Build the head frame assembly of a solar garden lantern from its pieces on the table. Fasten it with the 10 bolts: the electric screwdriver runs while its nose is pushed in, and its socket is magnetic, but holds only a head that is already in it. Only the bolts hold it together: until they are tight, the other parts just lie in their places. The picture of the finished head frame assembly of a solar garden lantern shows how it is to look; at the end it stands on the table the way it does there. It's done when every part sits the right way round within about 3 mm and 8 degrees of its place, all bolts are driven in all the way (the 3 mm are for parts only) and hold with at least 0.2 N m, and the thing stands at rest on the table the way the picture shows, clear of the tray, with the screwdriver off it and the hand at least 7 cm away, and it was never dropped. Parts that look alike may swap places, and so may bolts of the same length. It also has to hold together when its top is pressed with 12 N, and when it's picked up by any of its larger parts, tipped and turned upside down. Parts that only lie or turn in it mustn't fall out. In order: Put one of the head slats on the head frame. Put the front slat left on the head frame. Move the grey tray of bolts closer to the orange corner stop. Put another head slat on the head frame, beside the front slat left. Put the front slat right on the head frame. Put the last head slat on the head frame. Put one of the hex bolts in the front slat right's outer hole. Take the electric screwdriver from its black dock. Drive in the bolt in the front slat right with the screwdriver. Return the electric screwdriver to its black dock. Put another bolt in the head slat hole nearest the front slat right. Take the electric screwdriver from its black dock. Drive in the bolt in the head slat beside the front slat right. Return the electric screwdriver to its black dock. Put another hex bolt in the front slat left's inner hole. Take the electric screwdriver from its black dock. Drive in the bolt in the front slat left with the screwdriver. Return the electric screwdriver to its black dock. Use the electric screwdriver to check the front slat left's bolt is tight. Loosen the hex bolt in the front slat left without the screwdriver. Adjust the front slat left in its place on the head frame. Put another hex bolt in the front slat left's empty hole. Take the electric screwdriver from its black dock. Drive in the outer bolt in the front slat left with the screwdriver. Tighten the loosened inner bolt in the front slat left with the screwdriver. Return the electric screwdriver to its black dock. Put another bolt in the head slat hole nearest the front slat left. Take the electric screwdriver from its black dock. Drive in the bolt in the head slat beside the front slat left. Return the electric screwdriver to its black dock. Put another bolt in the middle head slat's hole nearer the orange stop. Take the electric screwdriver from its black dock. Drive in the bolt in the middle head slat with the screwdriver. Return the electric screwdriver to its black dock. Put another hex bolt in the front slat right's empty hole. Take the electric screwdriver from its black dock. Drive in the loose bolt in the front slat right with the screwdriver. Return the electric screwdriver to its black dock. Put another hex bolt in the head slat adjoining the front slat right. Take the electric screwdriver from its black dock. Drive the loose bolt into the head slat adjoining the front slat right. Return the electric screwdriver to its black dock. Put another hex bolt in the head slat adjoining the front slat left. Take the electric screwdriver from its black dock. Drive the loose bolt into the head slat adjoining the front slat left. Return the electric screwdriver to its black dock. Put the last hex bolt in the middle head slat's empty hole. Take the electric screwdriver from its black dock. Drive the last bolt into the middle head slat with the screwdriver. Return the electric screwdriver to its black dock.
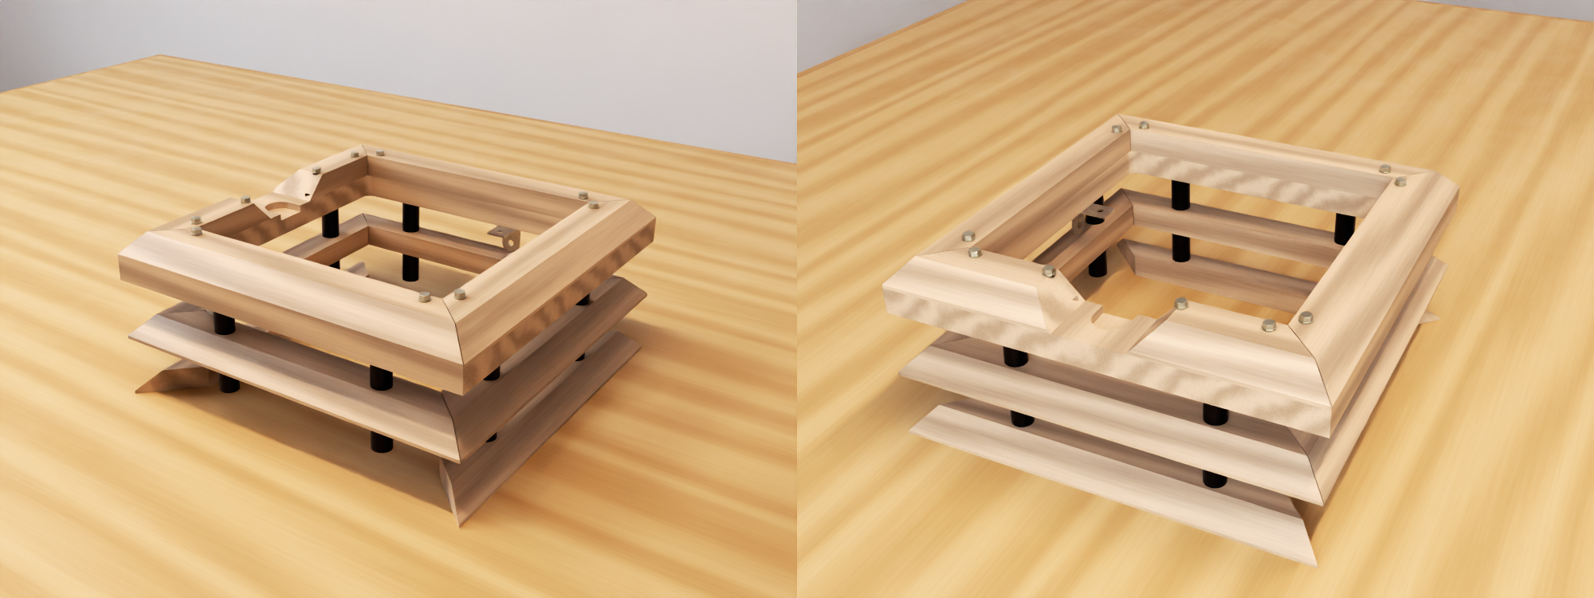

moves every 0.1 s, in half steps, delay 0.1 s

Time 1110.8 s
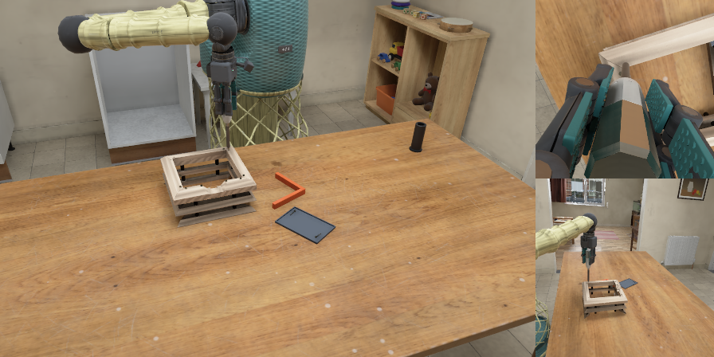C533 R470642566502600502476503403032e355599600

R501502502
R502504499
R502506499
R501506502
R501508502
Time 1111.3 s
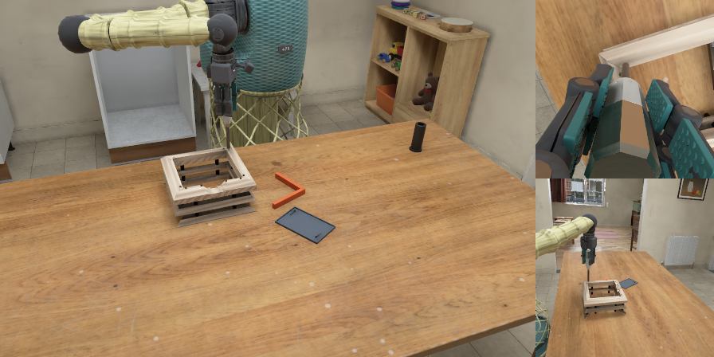C533 R471643566502600502476503403032e356599600

R500508500
R500508500
hold
R501506502
hold
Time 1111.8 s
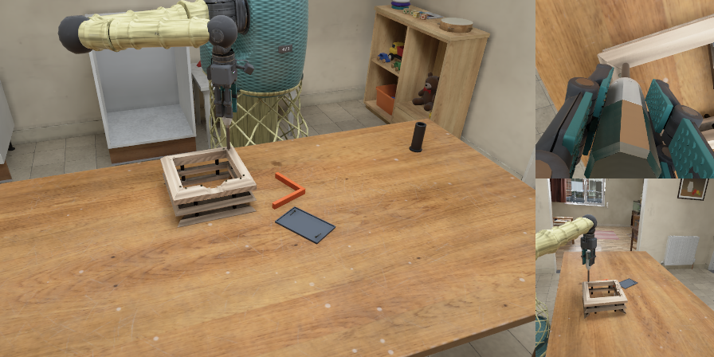C533 R471644566502600502476502403032e355599600

hold
R500506500
hold
hold
hold
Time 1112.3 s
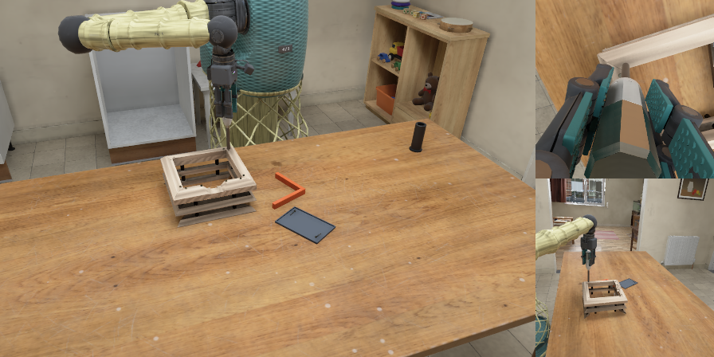C533 R471644566502600502476502403032e355599600

hold
hold
hold
hold
hold
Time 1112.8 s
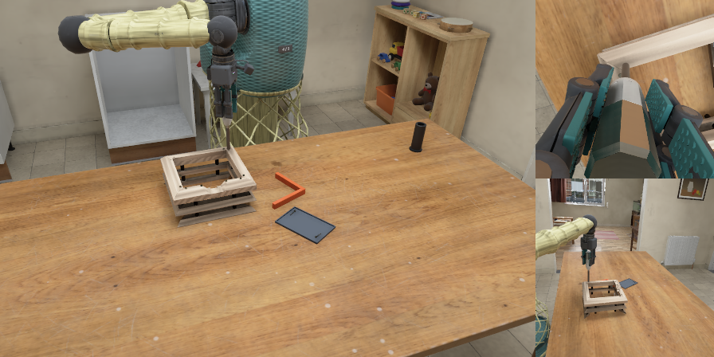C533 R471644566502600502476502403032e355599600

R501506502
hold
hold
hold
hold
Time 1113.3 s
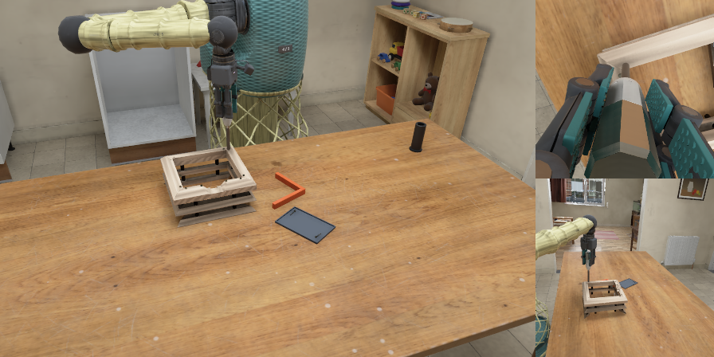C533 R471644566502600502476502403032e355599600

R502506499
hold
R500506500
hold
hold
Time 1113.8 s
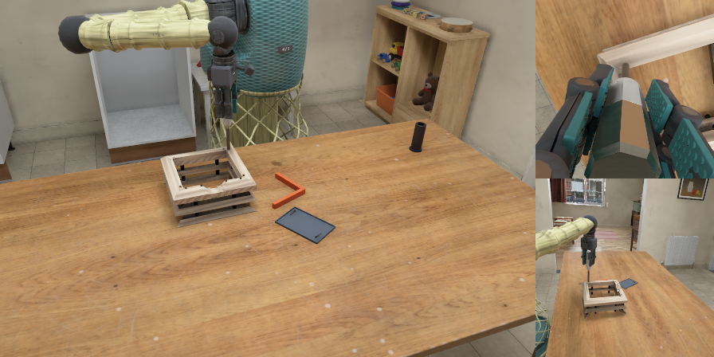C533 R471645565502600502476503403032e356599600

hold
R501506502
hold
R501506502
hold
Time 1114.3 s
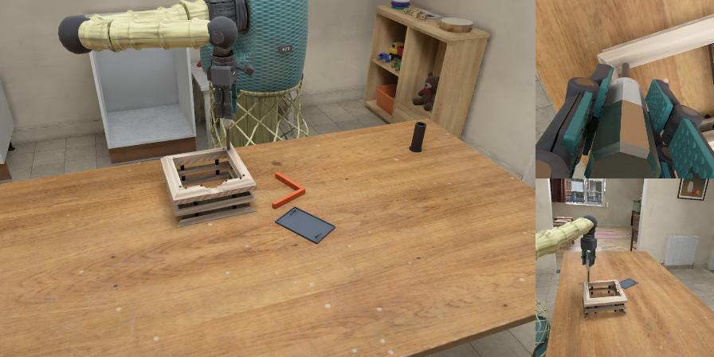C533 R471645566502600502476502403032e355599600

R501506502
hold
R501506502
hold
hold
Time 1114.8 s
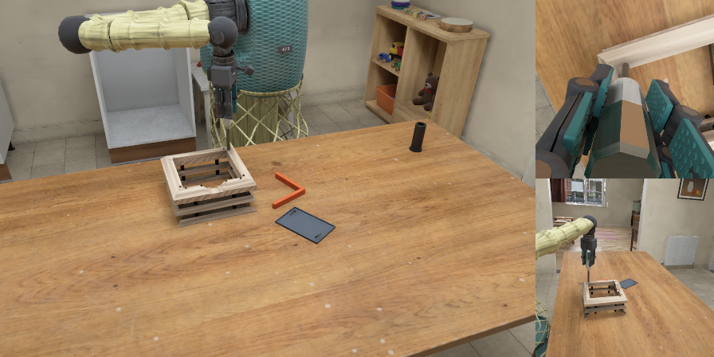C533 R471645566502600502476502403032e355599600

R501508502
hold
R500506500
hold
hold
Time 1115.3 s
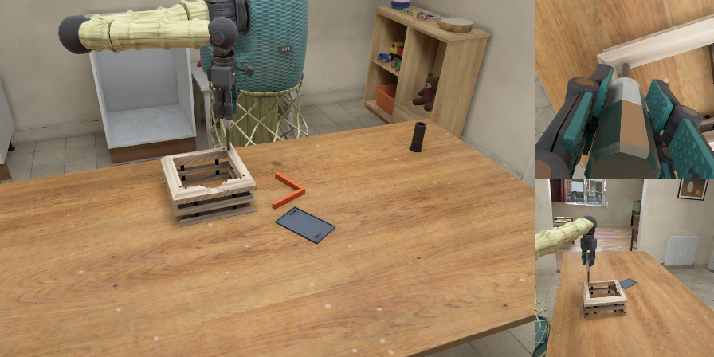C533 R471645566502600502476502403032e355599600

hold
R501506502
hold
hold
R500508500
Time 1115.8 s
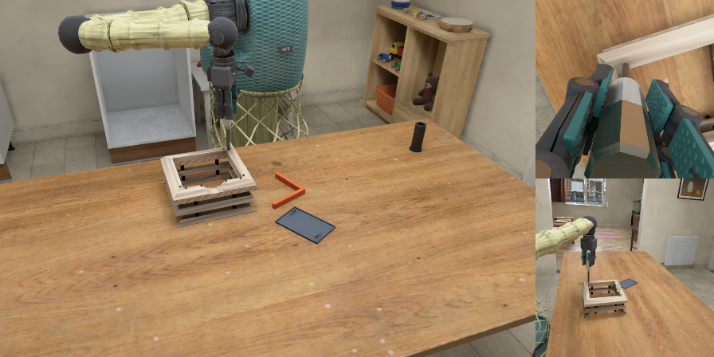C533 R471645566502600502476502403032e355599600

hold
hold
R501506502
hold
hold
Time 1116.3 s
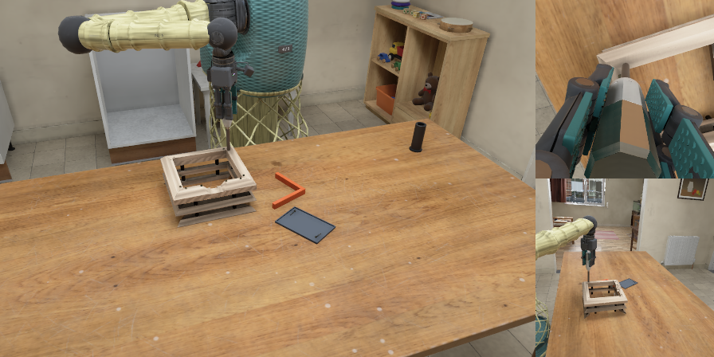C533 R471645566502600502476503403032e355600600

hold
hold
hold
R501508502
hold
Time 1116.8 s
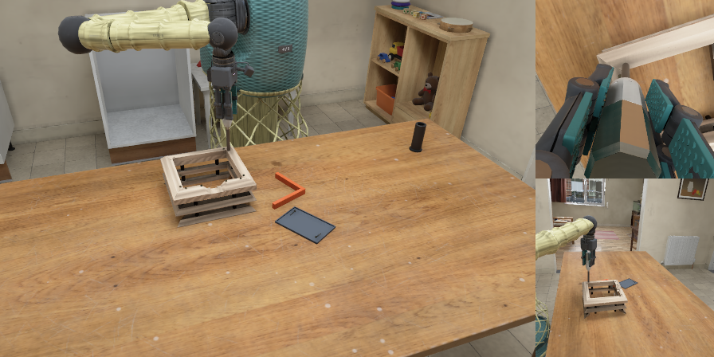C533 R471646566502600502476502403032e355600600

hold
hold
hold
hold
R500508500
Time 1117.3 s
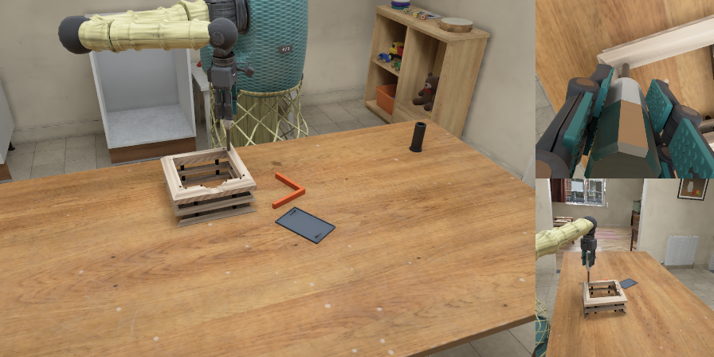C533 R471646566502600502476502403031e355600600

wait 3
R501508502
hold
hold
R500510500
hold
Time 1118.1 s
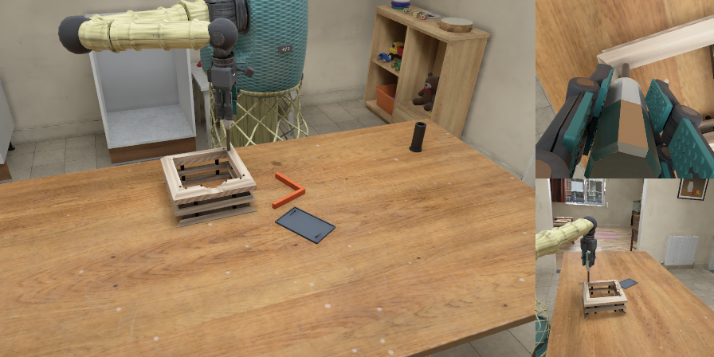C533 R471646566502600502476502403031e355600600

hold
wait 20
R501506502
R503502500
R501498502
R501494502
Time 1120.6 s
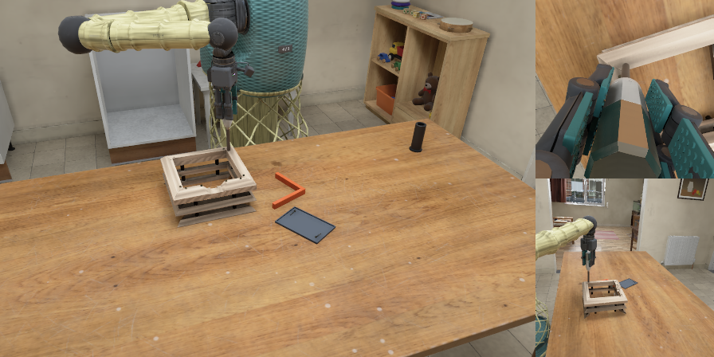C533 R471646566502600502476502403031e356599600

R501486502
R501478502
R505464503
R512460506
R528468509500496500500
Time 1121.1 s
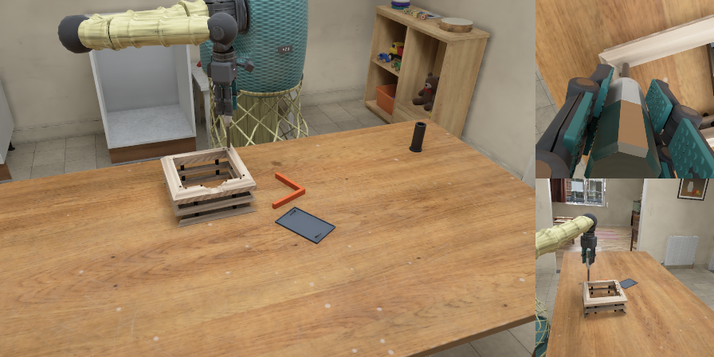C533 R471641566502600502476503403031e356598600

R541480513500494500500
R558492520500492500500e543494458
R570498526500492500500
R582500529500490500500
R591498529500488500500e576486436
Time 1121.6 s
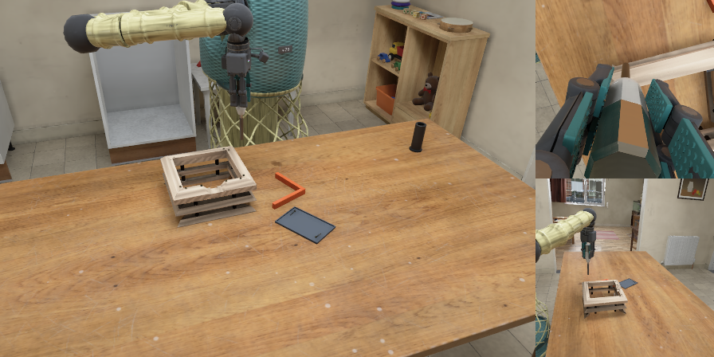C533 R483637570502600502481503402031e365596590

R596498530500486500500
R598500532500486500500
R597500534499488498500
R599498536499488498500e598490446
R600496538499486498500
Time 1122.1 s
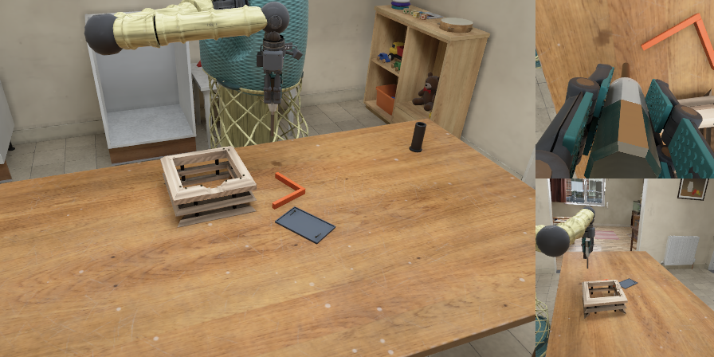C533 R508637578501600502493502400031e388591573

R601496536500486500500e609490453
R602494533500488500500
R602498533500488500500e610490465
R602496533499486498500
R600498535499486498500e611494475
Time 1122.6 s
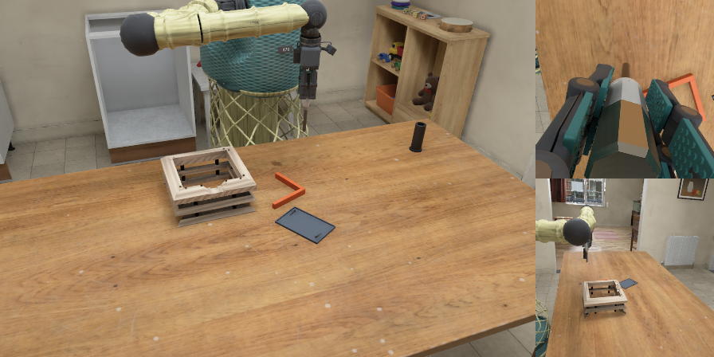C533 R535637587500600502505502400031e418588561

R599498533499488498500
R599502530500488497500e607496486
R598502529502486499500
R596500530500486500500e606498497
R596498533499488498500
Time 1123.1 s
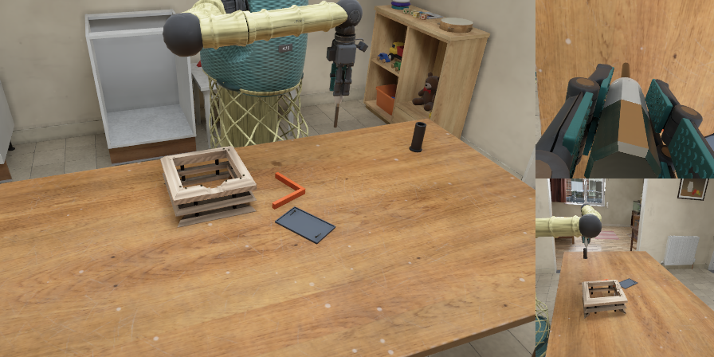C533 R562637596500600502517502402031e448586556

R596496536499488498500e603498507
R597492534499488498500
R597496534499486498500e604498514
R600498535499486498500
R600502535499488498500e603502525
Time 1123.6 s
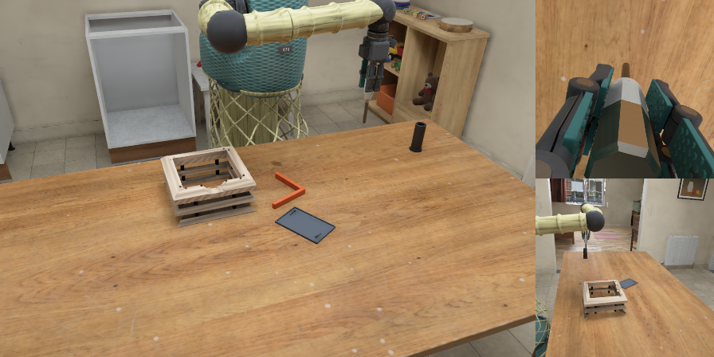C533 R588637605500600502529502404031e477585559

R599502533499488498500
R598498529500486497500e595504531
R599494530500486497500e593502535
R599496533499488498500e594502540
R592496531499488498500
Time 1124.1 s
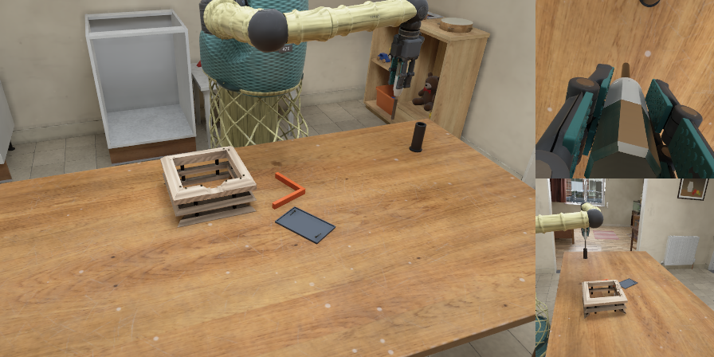C533 R615637614499600502541502409031e504585567

R587494528499488498500e578496542
R572498522499490498500
R561498518499492498500e553504534
R547506513499494498500
R534518511499496498500
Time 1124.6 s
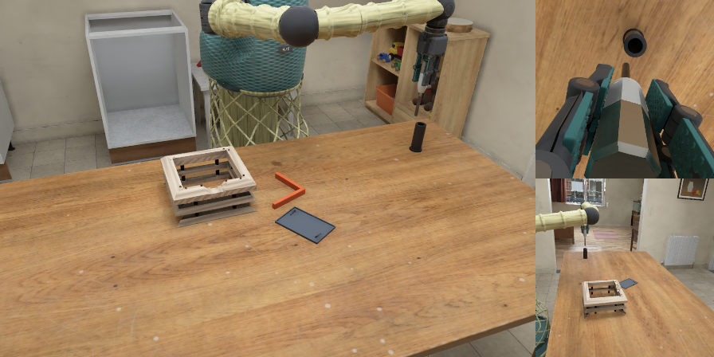C533 R636637621499600502550502413031e525585578

R521532504
R508548501e507530499
R502562499
R500568500e499540496
R499568498
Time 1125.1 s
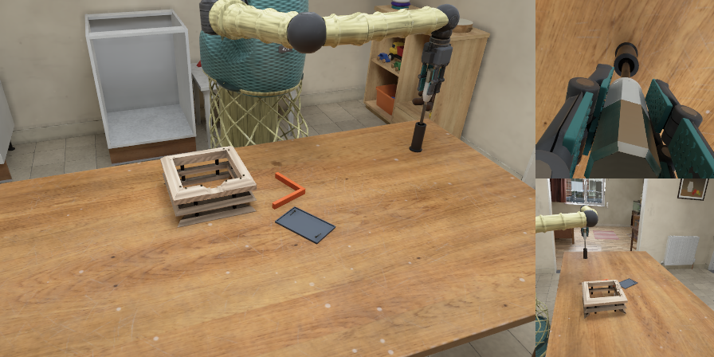C533 R642648623499600501551501414031e529591580

R499562498
R499552498e500530497
R498548501
R500540500
R500534500
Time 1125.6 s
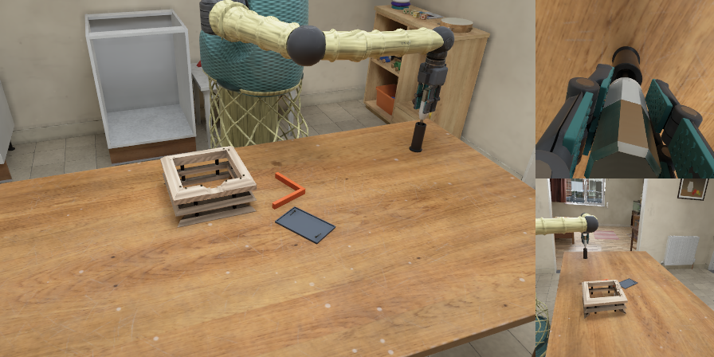C533 R642664622499600501551501414031e530600580

R500522500e500518500
R500514500
hold
hold
hold
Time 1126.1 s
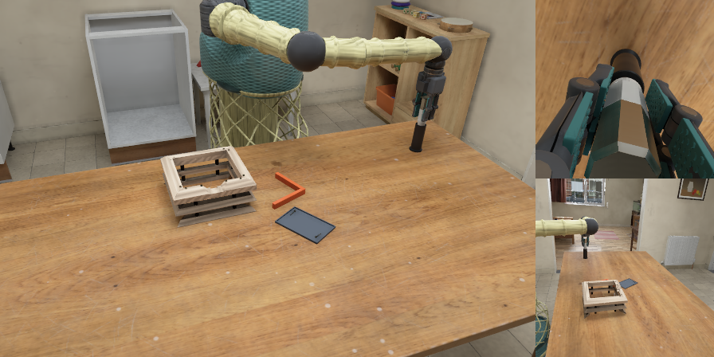C533 R642671622499600501551501414031e530603580

hold
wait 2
R501498502500500500518
R500500500
hold
hold
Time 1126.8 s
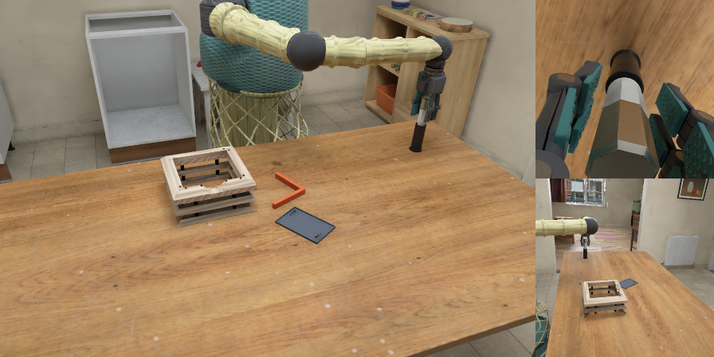C533 R642670622499600501551501414049e530603580

hold
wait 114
R500496503
R500490503
R501476502
R500458500e499482498
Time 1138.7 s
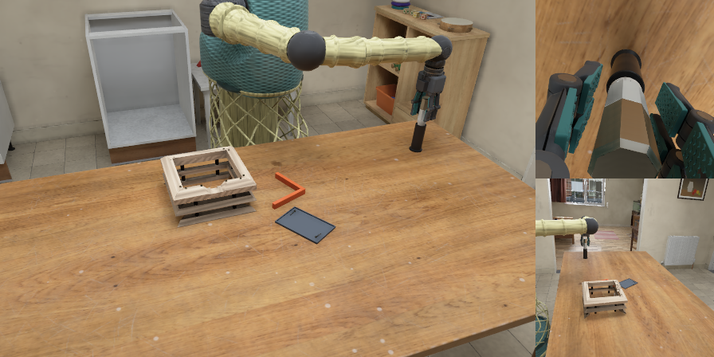C533 R642670623499600501551501414050e530603580

R500442500
R499428498e497462500
R497418497
R495416494e493458501
R488426489500506500503
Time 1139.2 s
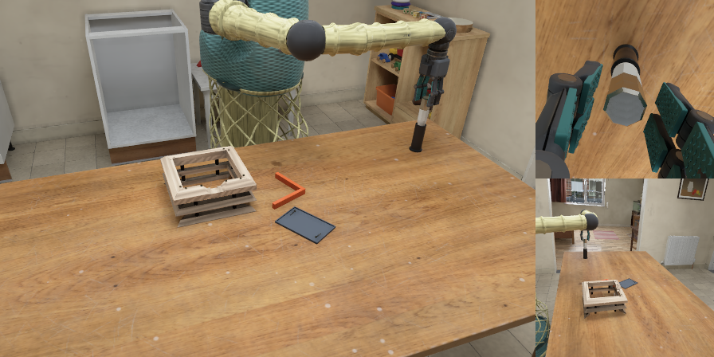C533 R642653622499600501551501414050e529594580

R475450479500516500503
R463472463500524500497e460484476
R450502458501530502500
R445518454501534502500e443508464
R441524450498536501500e439510462
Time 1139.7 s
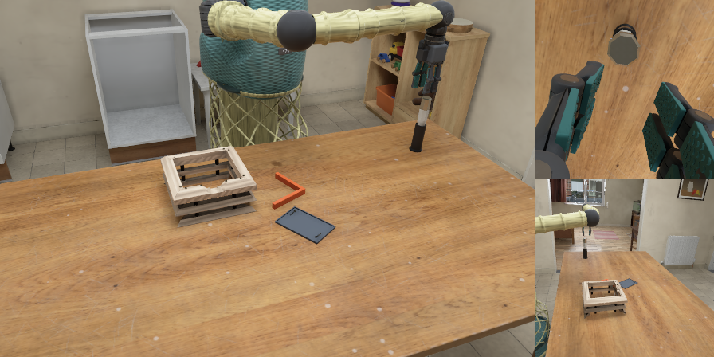C533 R634643615500600501536501407047e520588575

R437528448498538501495
R436530446500540500500e431512466
R435528445500540500500
R435528445500540500500e429512470
R438528445498540501496
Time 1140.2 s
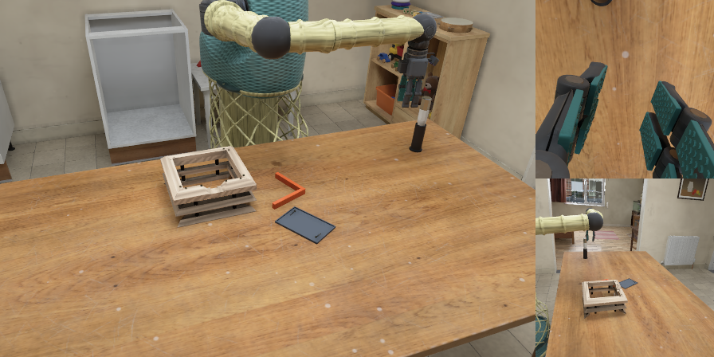C533 R617650601500600500501500400042e502590565

R436530446500540503500e430514477
R434528448501542502500
R433526446500544500500e427514479
R437522448500546500496
R440524451500546500500e435512486
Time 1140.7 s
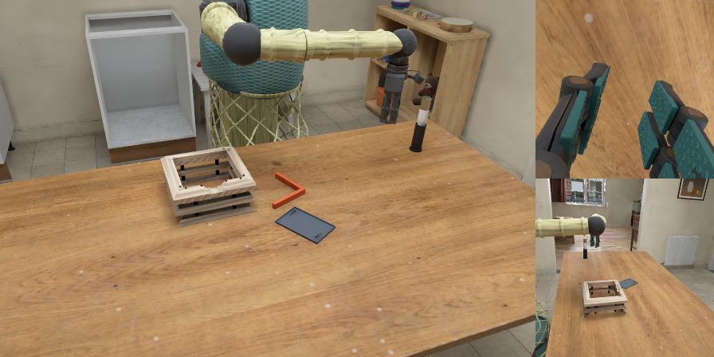C533 R599657586500600500463500407038e482593559

R441524450500548503500
R443522448501548502500e438510491
R445522452500548500496
R445524452500548500500e439512495
R444522450498548501500
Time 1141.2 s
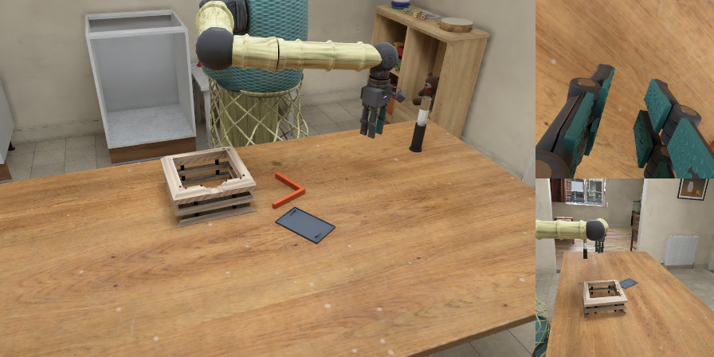C533 R584664573500600500426500432030e465596556

R443524448498546501500e441514497
R442522447498546501496
R443526448495546504500e449508500
R442526447491546505500
R443522446485542507500e463498502
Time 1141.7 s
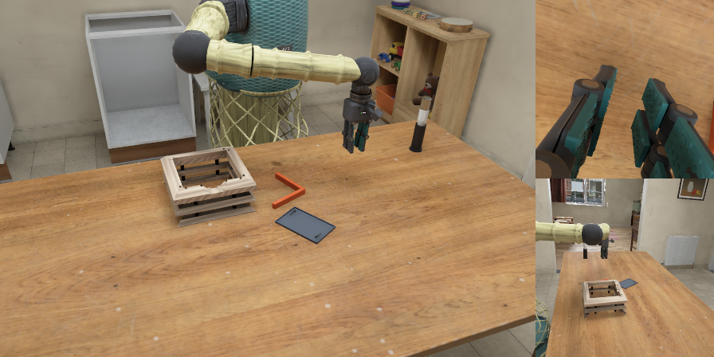C533 R568671559499600499404499470026e450598555

R442520447479540512496
R441524450473538514500e484490503
R443526451470534514500
R443526448467534514500e493496501
R443522448464534513496
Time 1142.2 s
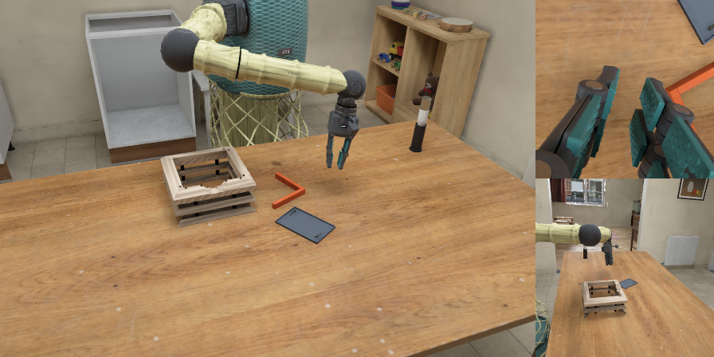C533 R552677545486597481401488508022e442597556

R441524450463532512500e494500499
R440524451464530509500
R441520453462530507500
R446518456464528506497e496508501
R453516458465524505500
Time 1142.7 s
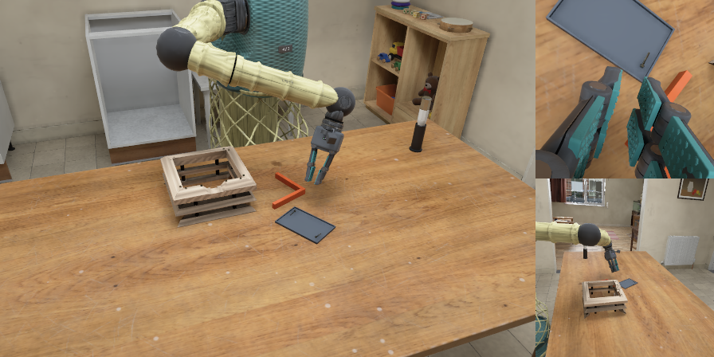C533 R536683531469585458410488542018e440596556

R457520463470520504500
R466522468474516503500e502514499
R478530479480512501500
R488536489488506502500
R496532495
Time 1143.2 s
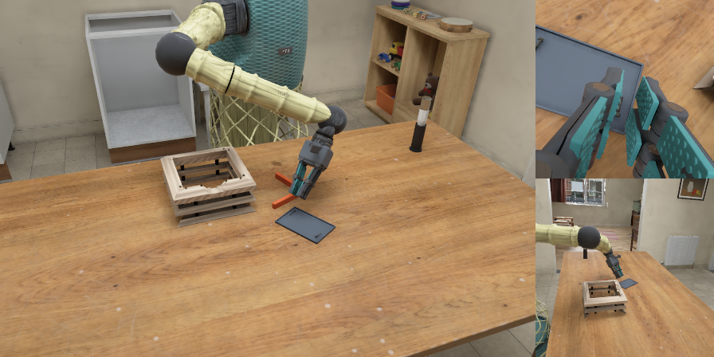C533 R525690522458572445420499559015e439600556

R500522500498500501500
R500512503
hold
hold
hold
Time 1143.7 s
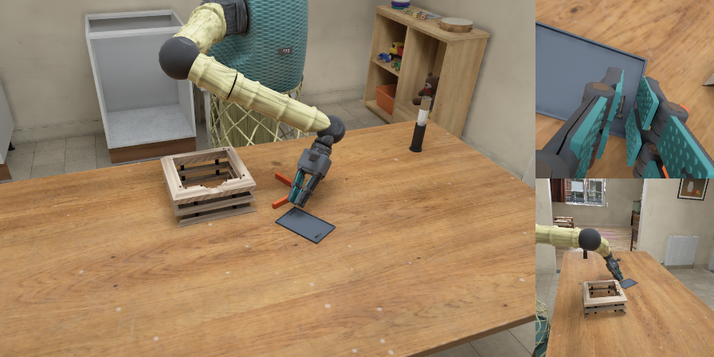C533 R525695521457571444420500560015e441602556

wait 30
R500500500500500500497
R496504498500502500500
R493508495500506500495
R492512493499506498500
R492514493499506498500e497516500
R493510495500506500500
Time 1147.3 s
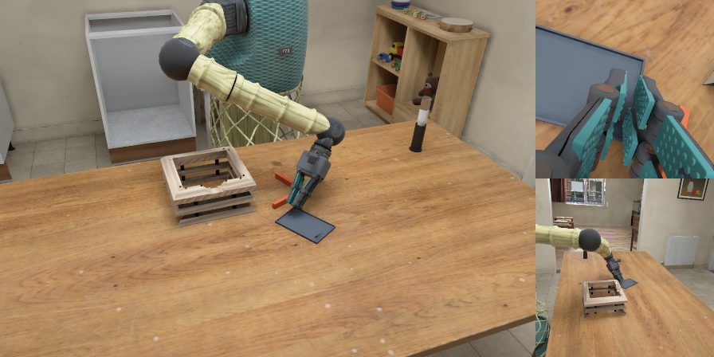C533 R524697520456571445422500562010e441603556

R497504497500506500500
R502502499500504500500
R502500499500504500500
R502500499500506500500
R502500499500506500500
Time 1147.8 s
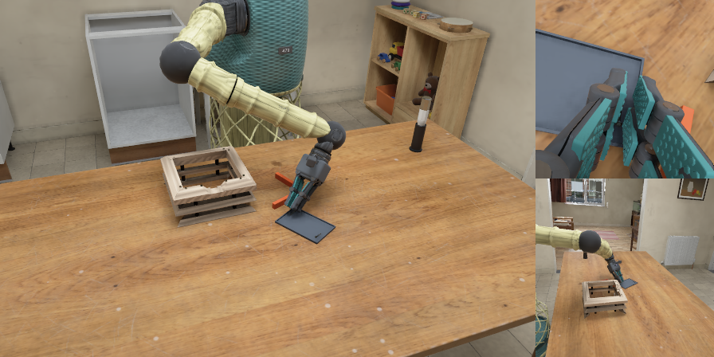C533 R523698519453571447425500566010e441605556

R502498499500506500500
R502498499500506500500
R502498499500506500500
R502500499500506500500
R500500500500506500500
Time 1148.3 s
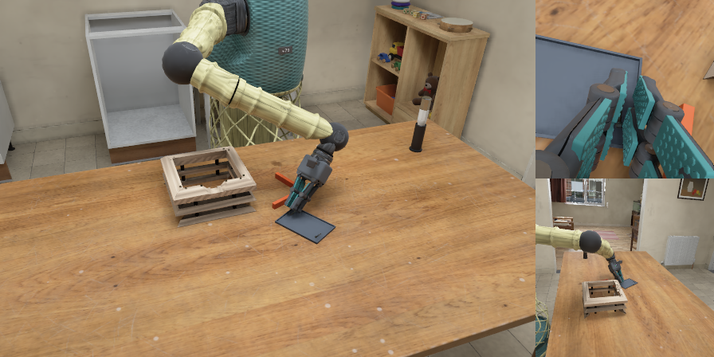C533 R523698519451571450429500570010e443606556

R501500502498506501500
R501500502498506501500
R502500499500506500500
R500498497500506500500
R502498499500506500500
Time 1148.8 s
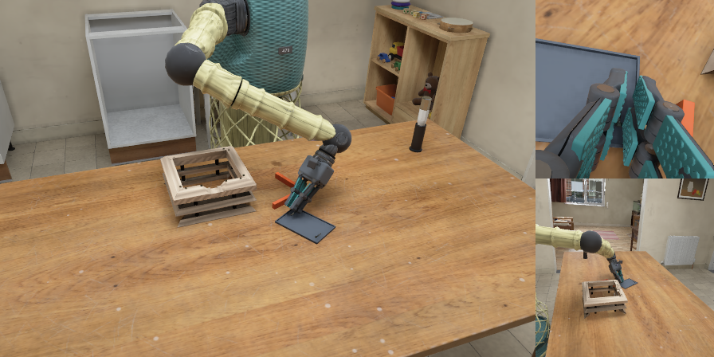C533 R523699519448571453433500574010e445606555

R500500500500506500500
R500500500500506500500
R502500499500506500500e503510500
R504500499500506500500
R503500500500506500500
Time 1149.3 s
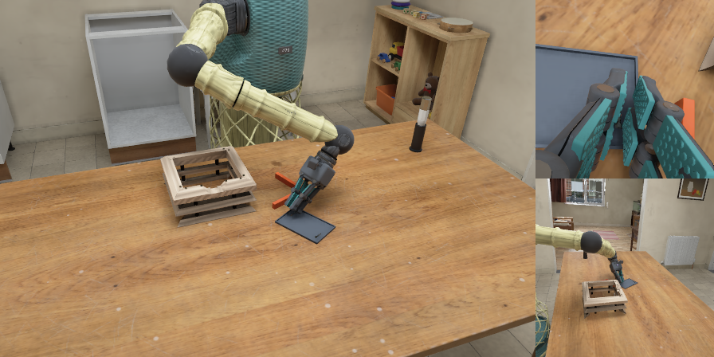C533 R523698518445571456437500578010e446608555

R500500500500506500500
R502498499500506500500
R503498500500506500500
R501498502
R500498500500498500500
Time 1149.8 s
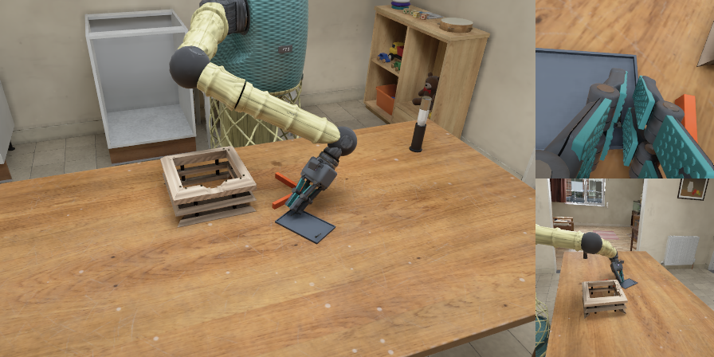C533 R524698518443571459442500582010e448609555

R498500501500496500500
R500502503500496500500
R500502503500496500500
R500502500
R500504500500498500500
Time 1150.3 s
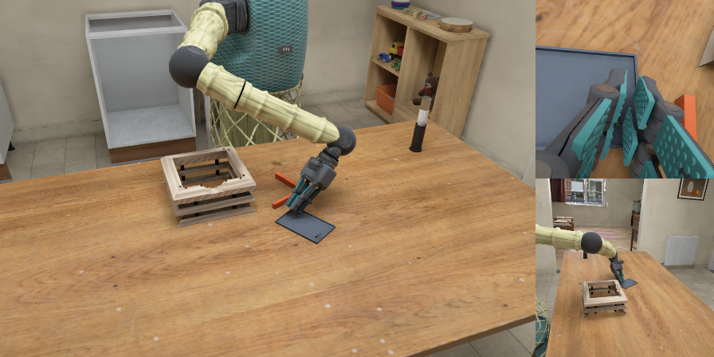C533 R523699518444571458440500580010e447608555

R500506500
hold
hold
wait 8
R500502500500500500495
R500502500500500500495
